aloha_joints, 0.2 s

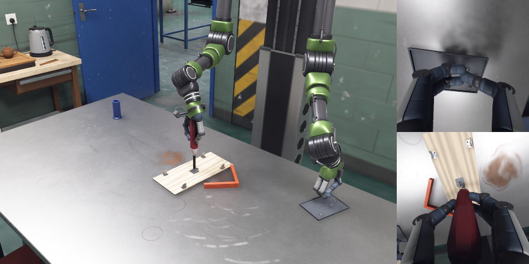R joints -16 1 86 37 -68 112, 468 -44 155, 0 2 -100, -26 -96 -2, 19, tips 0 -18 144, 12 18 146, -12 17 145. L joints 35 1 63 -31 -91 -45, 286 433 25, -1 1 -100, -95 30 1, 0, tips 0 4 128, 12 -3 130, -12 -4 130. Torso joints 827. Base. Camera 1408 800 836, -67 -59 -46, -67 75 2
[0.602, 0.015, 1.092, -0.546, -1.583, -0.779, 0.00, 0.000, 0.004, 0.128, 0.012, -0.003, 0.130, -0.012, -0.004, 0.130, -0.276, 0.011, 1.502, 0.654, -1.180, 1.958, 0.15, 0.000, -0.018, 0.144, 0.012, 0.018, 0.146, -0.012, 0.017, 0.145, 0.827, 0.000, 0.000, 0.000]

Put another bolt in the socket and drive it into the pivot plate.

[0.620, 0.054, 1.061, -0.400, -1.683, -0.683, 0.00, 0.000, 0.004, 0.128, 0.012, -0.002, 0.129, -0.012, -0.002, 0.129, -0.186, 0.033, 1.460, 0.767, -1.244, 1.881, 0.03, 0.000, 0.002, 0.135, 0.012, 0.002, 0.140, -0.012, 0.002, 0.140, 0.826, 0.000, 0.000, 0.000]
